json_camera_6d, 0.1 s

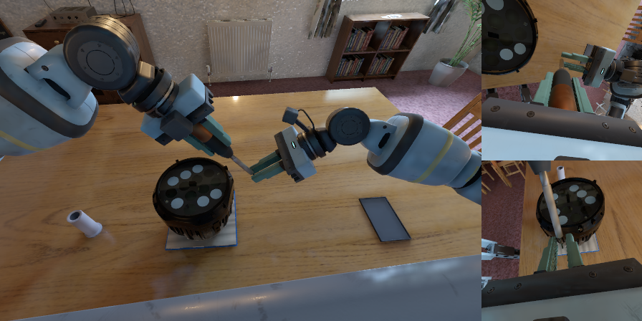R 37 29 476, -80 46 38, -13 -75 65, 16. L -45 -31 389, 57 48 67, 81 -45 -37, 30. Base. Camera 629, 0 -66 -75
{"right": {"position": [0.037, 0.029, 0.476], "rotation": [-0.585, -0.470, -0.661, -0.129, -0.751, 0.648], "gripper": 0.016}, "left": {"position": [-0.045, -0.031, 0.389], "rotation": [-0.130, -0.754, 0.644, 0.814, -0.452, -0.365], "gripper": 0.030}, "base": [0.000, 0.000, 0.000]}

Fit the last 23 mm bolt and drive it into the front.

{"right": {"position": [0.040, 0.028, 0.475], "rotation": [-0.584, -0.471, -0.661, -0.129, -0.751, 0.648], "gripper": 0.016}, "left": {"position": [-0.046, -0.032, 0.388], "rotation": [-0.130, -0.755, 0.643, 0.813, -0.452, -0.366], "gripper": 0.001}, "base": [0.000, 0.000, 0.000]}
